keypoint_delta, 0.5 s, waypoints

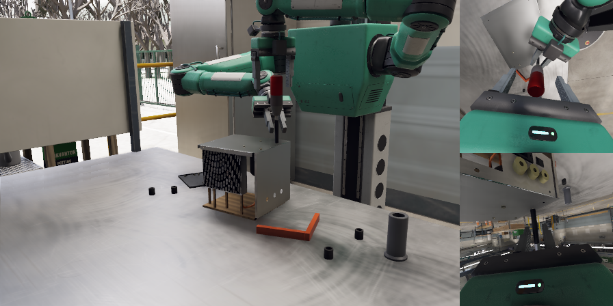R 126 206 1124, 8 50 -86, 99 3 10, 25. L 115 85 1131, 0 100 1, 93 0 38, 86. Camera 438, -1 24 97, 100 3 0

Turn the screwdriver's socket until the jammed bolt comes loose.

R499501500526500502477499497 L500500500
